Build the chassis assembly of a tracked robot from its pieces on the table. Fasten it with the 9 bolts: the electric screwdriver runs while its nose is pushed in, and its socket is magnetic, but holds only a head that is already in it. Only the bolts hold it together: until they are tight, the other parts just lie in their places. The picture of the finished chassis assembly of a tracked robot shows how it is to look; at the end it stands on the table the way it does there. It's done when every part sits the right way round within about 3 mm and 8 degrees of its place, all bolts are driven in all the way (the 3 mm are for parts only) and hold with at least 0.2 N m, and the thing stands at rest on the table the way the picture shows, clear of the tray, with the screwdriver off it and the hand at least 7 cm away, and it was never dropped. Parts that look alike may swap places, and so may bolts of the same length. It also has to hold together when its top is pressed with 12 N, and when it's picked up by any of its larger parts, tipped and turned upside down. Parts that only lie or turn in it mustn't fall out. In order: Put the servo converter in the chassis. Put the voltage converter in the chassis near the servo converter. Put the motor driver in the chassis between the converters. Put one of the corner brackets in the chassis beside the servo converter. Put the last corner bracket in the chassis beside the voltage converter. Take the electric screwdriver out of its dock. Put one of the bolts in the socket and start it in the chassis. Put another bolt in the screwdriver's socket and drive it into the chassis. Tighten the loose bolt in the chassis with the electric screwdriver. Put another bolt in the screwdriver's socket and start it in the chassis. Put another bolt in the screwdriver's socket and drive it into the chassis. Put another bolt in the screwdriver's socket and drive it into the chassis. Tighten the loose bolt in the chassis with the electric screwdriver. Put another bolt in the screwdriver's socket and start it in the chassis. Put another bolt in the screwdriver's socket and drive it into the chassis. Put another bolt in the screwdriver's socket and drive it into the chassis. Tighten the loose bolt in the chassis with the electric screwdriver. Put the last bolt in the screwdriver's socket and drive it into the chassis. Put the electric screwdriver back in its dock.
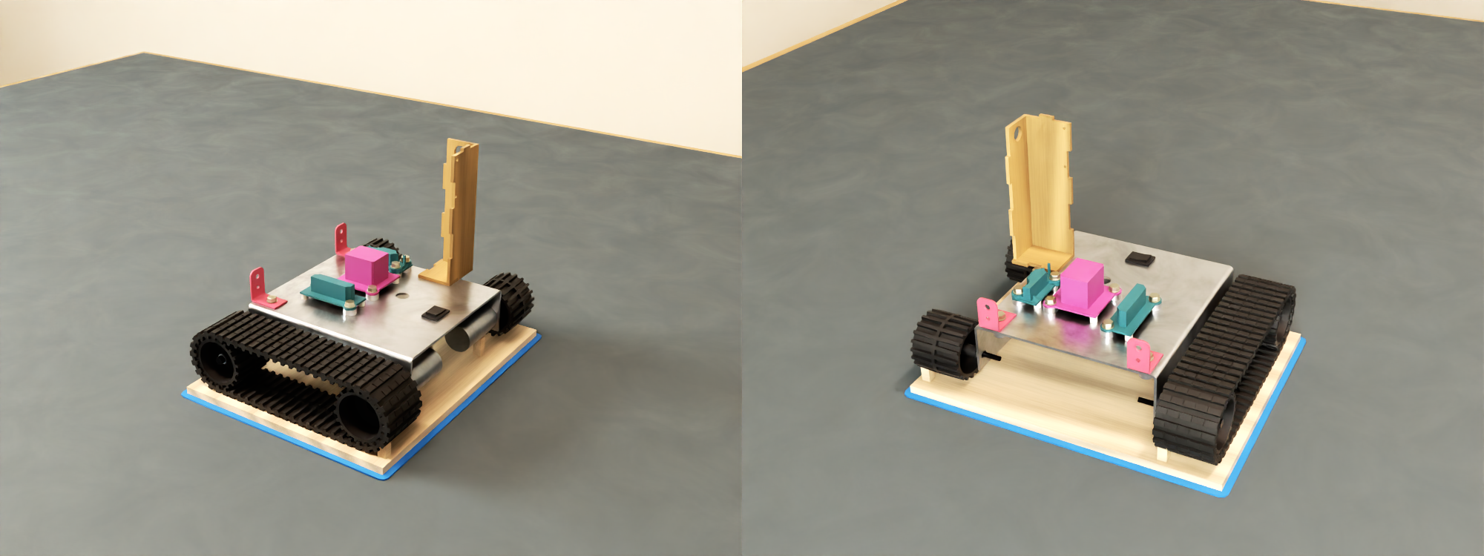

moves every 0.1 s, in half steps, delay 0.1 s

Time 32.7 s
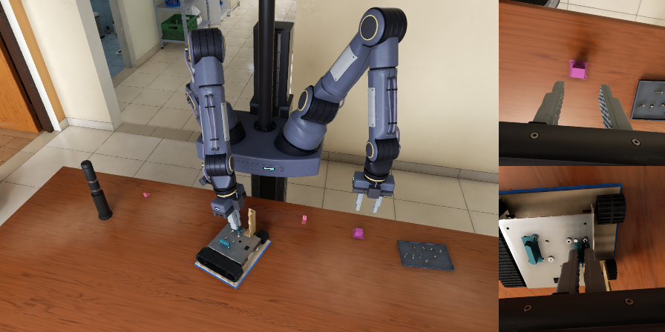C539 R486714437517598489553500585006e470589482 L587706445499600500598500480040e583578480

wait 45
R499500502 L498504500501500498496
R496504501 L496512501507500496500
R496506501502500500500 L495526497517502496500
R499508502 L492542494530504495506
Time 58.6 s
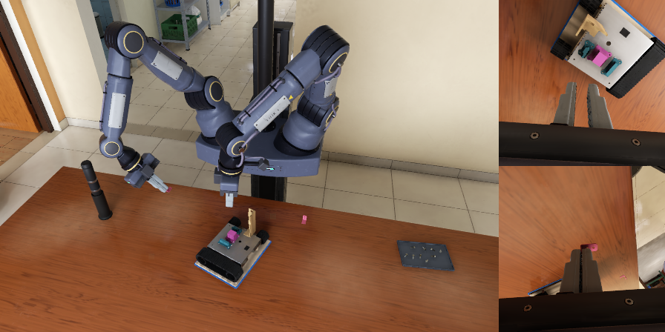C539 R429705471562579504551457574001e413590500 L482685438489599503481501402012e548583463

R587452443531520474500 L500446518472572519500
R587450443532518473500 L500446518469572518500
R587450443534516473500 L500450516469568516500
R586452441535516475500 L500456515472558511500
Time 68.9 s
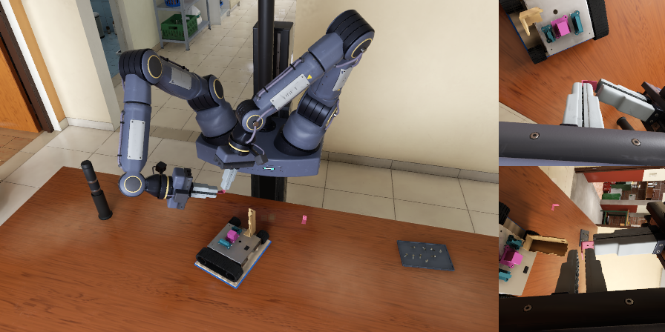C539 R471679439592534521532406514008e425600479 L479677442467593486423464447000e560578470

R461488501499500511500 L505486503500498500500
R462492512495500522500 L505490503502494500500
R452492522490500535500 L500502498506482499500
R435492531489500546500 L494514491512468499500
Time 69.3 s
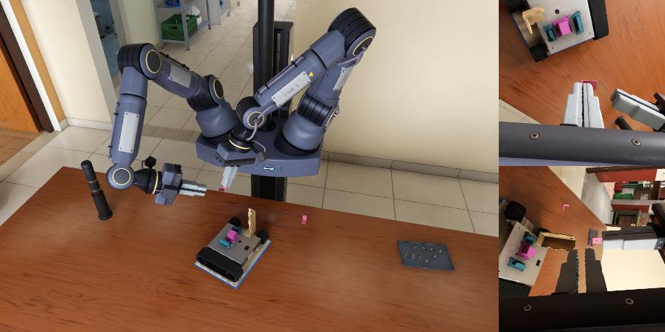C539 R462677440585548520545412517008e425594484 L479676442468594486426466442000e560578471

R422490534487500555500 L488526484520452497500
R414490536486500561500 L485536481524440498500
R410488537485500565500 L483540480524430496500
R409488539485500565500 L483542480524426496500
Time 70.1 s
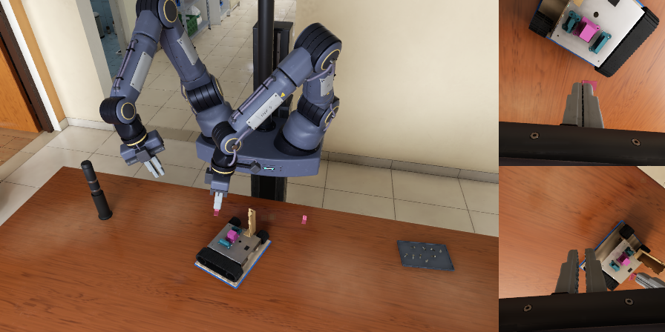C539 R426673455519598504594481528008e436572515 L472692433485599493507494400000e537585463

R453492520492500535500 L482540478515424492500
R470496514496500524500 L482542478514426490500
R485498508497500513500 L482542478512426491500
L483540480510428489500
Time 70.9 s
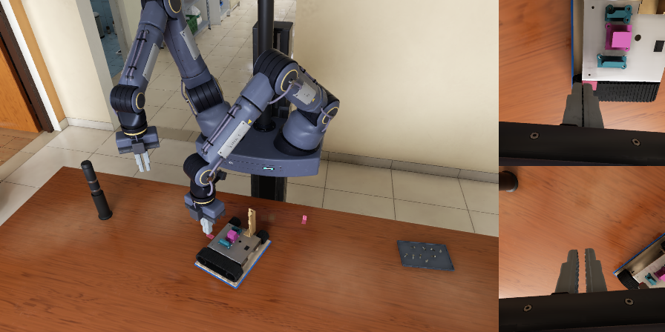C539 R419672457500600500596500528008e437570521 L465708425501600500583499444000e514599461

L501530498500496500500
L502524500
L503512503
L503504503500500500500
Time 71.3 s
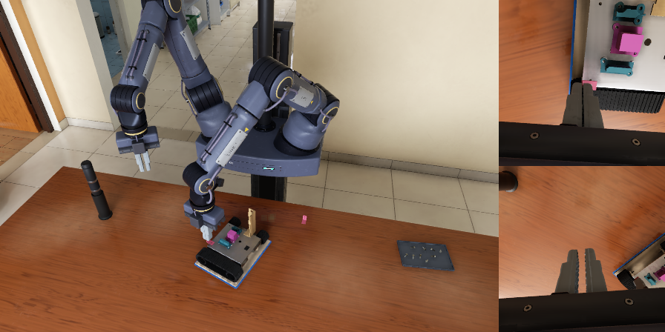C539 R419672457500600500596500528008e437570521 L465713425501600500584499445000e512602459

L502498501
hold
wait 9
L502500501502498500500
L500502502504496499500
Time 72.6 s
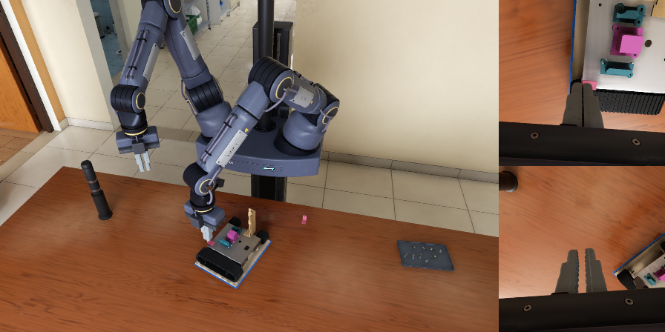C539 R419672458500600500596500528008e437570521 L465713425501600500584499446000e512602459

L500506502503496497500
L500508502
L502508501
L502506501
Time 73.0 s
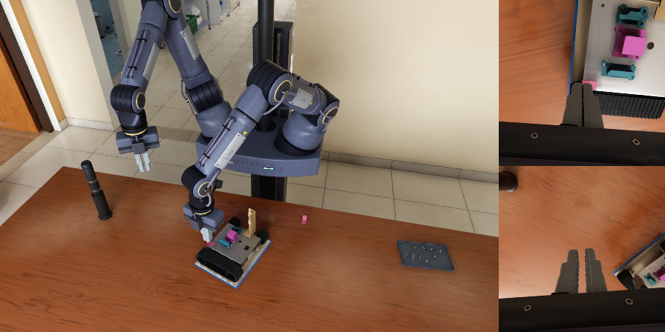C539 R419672457500600500596500528008e437570521 L465715425503600502585499447000e511604458

L502504500
L500502500
hold
L502500501
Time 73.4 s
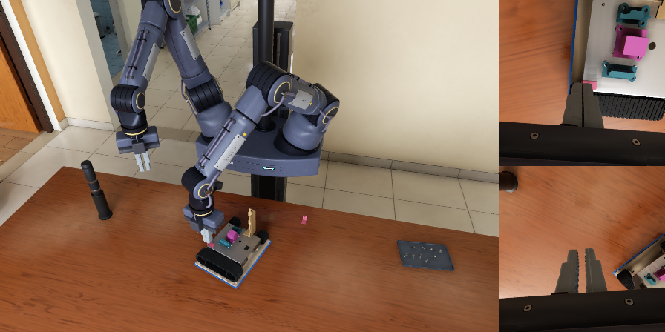C539 R419672458500600500596500528008e437570521 L465715425503600502585499447000e511604458

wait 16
L502500501500500500514
L502500501500500500509
hold
hold
hold
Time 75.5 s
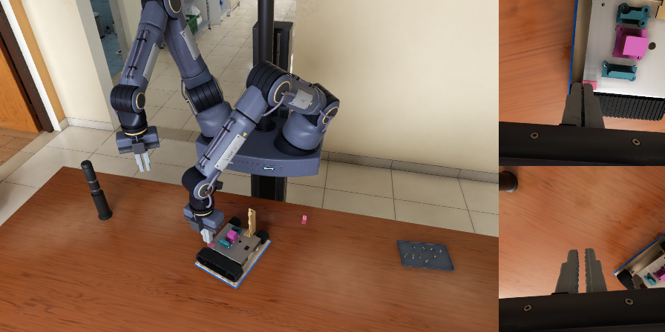C539 R419672457500600500596500528008e437570521 L465716425503600502585499447008e511604458

hold
L500494502
L500484502
L502472501
L505464503
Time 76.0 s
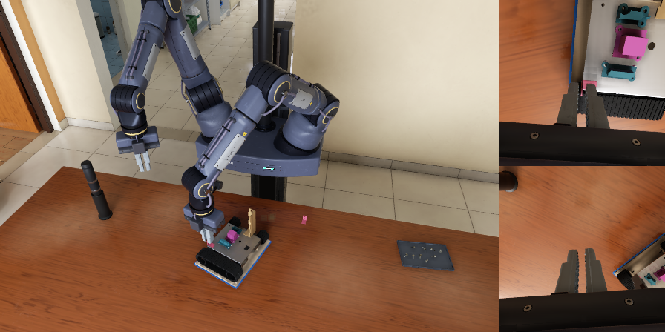C539 R419672457500600500596500528008e437570521 L465714425502600502585499447008e512603459

L510464506500504500500
L521464511500510498500
L539460517499518496500
L556450525499526494500
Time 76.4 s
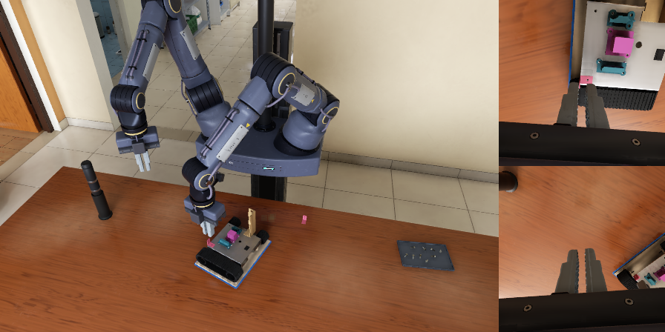C539 R419672457500600500596500528008e437570521 L468706426503600501582498443008e516597461

L572438532498534492506
L579434536500538490500
L583438537500540490500
L588452538500540490500
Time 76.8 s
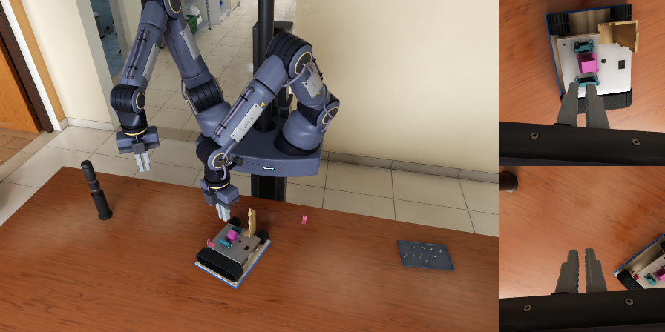C539 R419672458500600500596500528008e437570521 L482694433509600499566493425008e529584468

L595466540501540489500
L599482543501538489500
L604494544503538487500
L602504547503538487500
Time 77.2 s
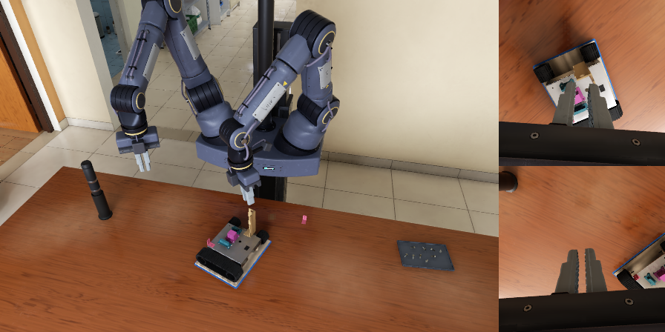C539 R419672457500600500596500528008e437570521 L501688441515599496542490410014e543576475

L600514545503540487500
L591532543503538489500
L584550541505540486500
L573566535507538486500
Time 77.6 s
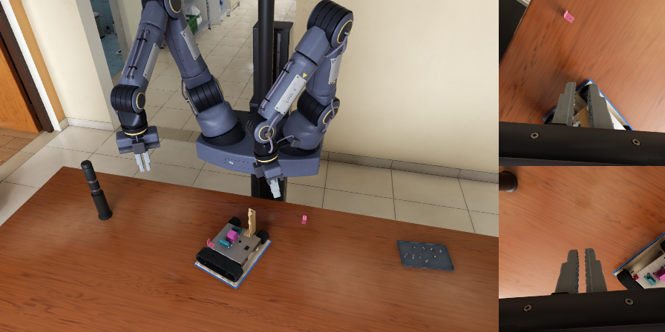C539 R419672458500600500596500528008e437570521 L521693450522597493514490401014e550574477

L566578533507538486500
L565586531507538488500
L561582528505536488500
L553570524506530490500
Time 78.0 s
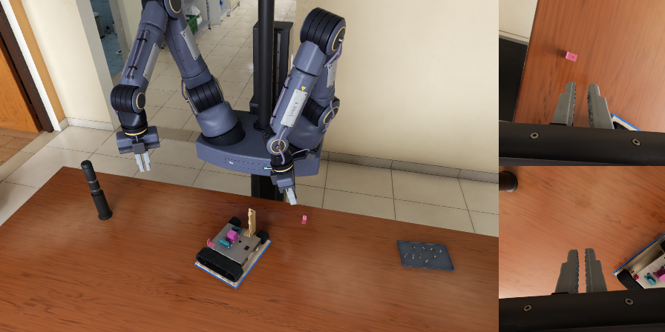C539 R419672457500600500596500528008e437570521 L535709456529595491485495401014e538580469

L540556519504524491500
L528544514503516495500
L516532508501510498500
L509522504
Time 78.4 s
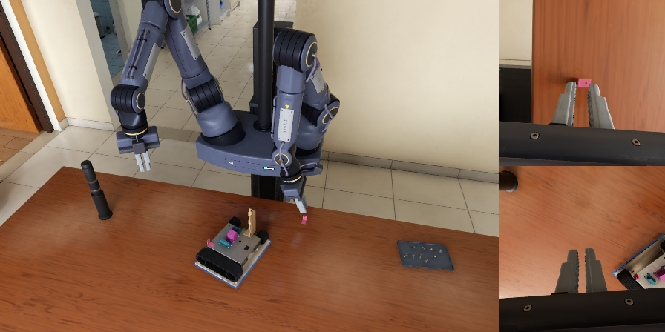C539 R419672457500600500596500528008e437570521 L543721459532594489470499405014e523588466

L502516501
L500510500
hold
hold
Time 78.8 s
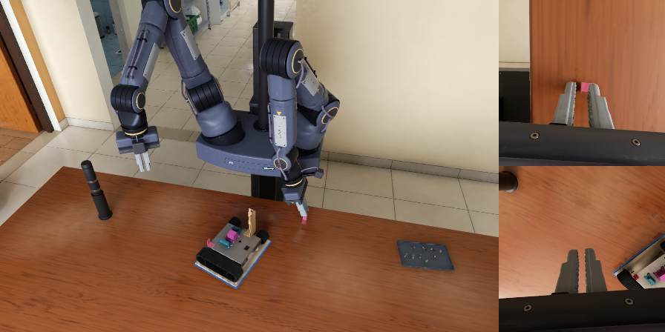C539 R419672457500600500596500528008e437570521 L543724459532594489469500405014e518591466

hold
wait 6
L502504501
L502510501e478514501
L502516501
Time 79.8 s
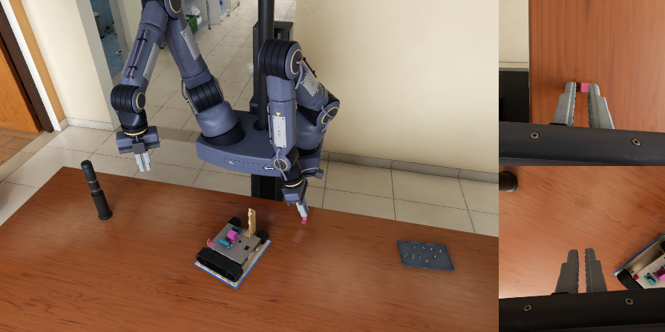C539 R419672457500600500596500528008e437570521 L543725459533594489469499405014e517592466

L500518502
L500514502e468520506
L500510502
L500506502
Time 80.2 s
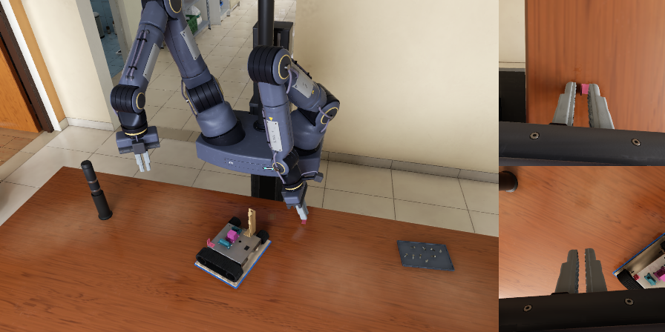C539 R419672457500600500596500528008e437570521 L543728459533594489469499405014e510596467

hold
hold
L502500501500500500486
hold
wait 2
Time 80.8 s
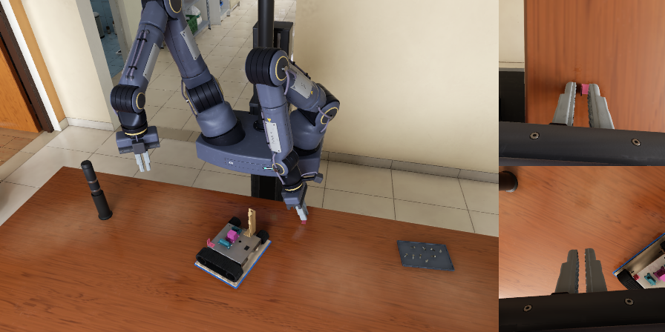C539 R419672457500600500596500528008e437570521 L543728459533594489469499405009e510597467

hold
hold
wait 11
R500498502500498500540
R495498503500490500540 L502490501
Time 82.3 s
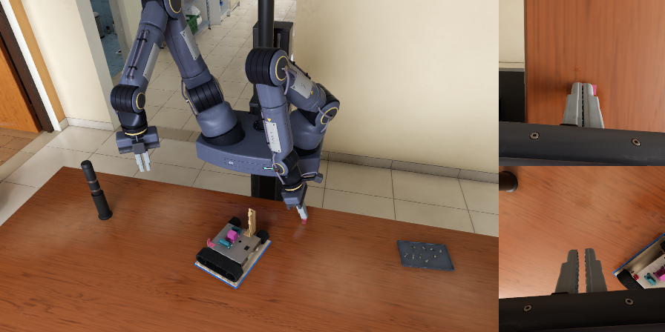C539 R419672457500600500596500528008e437570521 L543728459533594489469499405000e510597467

R485496506500480500540 L502478501e523476509
R469492510500462500540 L500470502
R456490513500446500526 L499468502500496500500
R444490514500430500500 L496462501500490502500
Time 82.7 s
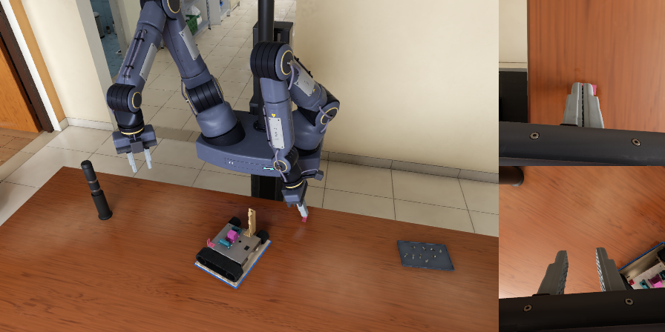C539 R414671459500600500588500547047e434571522 L543724459533594489469499405000e518590467

R436488516500420500500 L493450498499484502500
R433488519500416500500 L489432497499478504500
R429488520498414500500 L483412496500470506500
R430488517498414500500 L481404497501466506500
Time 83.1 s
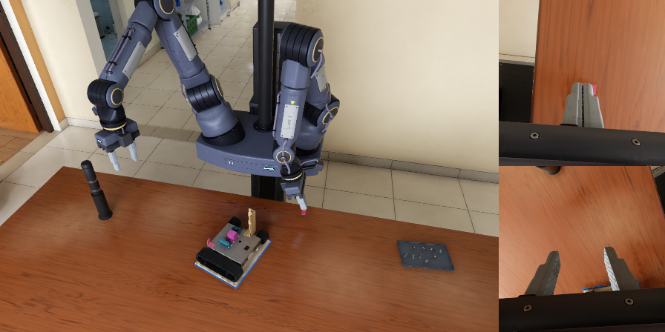C539 R400669462500600500550500587052e430572524 L541712459531595493482498402000e541579471

R432486517500414502500 L479402497501464504500
R430486516500414502500 L470410495501464504500
R430488517500414500500 L457424492501464504500
R428488518500414500500 L437446487501464504500
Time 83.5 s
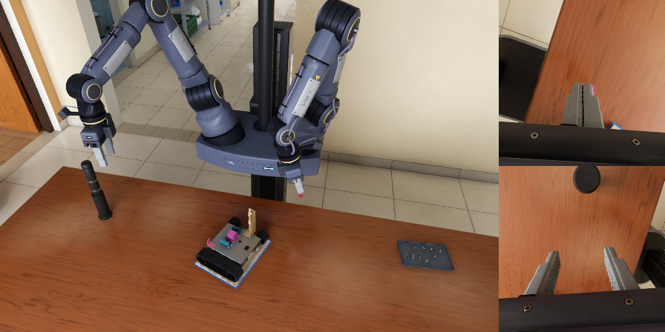C539 R386666465500600500491500600052e425574523 L535693458529596501507498400000e557572482

R432488517500418502500 L423466482500464502500
R442490515500428502500 L410484479502464500500
R456494513500442500500 L402496479502464500500
R471504509500460500500 L398500478502464501500
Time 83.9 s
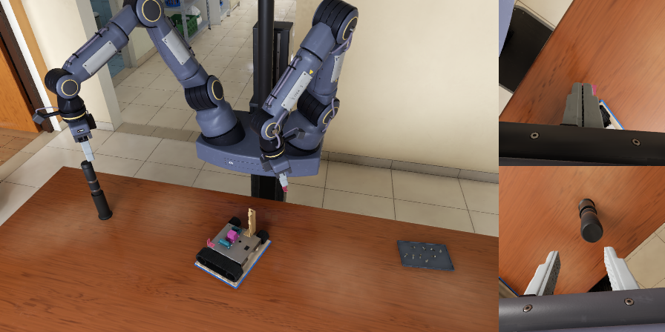C539 R372665468500600500440500580052e421576522 L518686454527596509532500405000e547575477

R485514506498478500500 L399500476502464501500
R497522503500490502500 L403502475502464500500
R500522502 L405506476501464498500
R502514501500500500500 L413520481501464498500
